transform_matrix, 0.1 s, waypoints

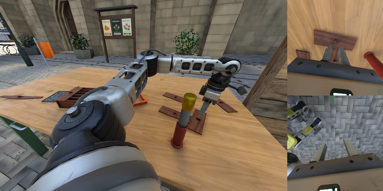R 332 -298 1031, 0 0 -100, 87 -50 0, 56. L 494 279 834, -4 6 -100, -89 -45 1, 23. Base. Head 64 31. Camera 80 81 1129, 38 77 -51, 90 -44 0
right matrix: 0.496 0.868 0.001 0.332 0.868 -0.496 -0.001 -0.298 -0.001 0.001 -1.000 1.031; gripper: 0.056
left matrix: 0.446 -0.894 -0.042 0.494 -0.892 -0.448 0.064 0.279 -0.076 0.009 -0.997 0.834; gripper: 0.023
base: 0.000 0.000 0.000
head: 1.118 0.538

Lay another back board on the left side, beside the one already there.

right matrix: 0.496 0.868 0.001 0.332 0.868 -0.496 -0.001 -0.298 0.000 0.001 -1.000 1.031
left matrix: 0.474 -0.880 -0.042 0.495 -0.878 -0.475 0.059 0.274 -0.072 0.009 -0.997 0.820
base: 0.000 0.000 0.001
head: 1.114 0.537
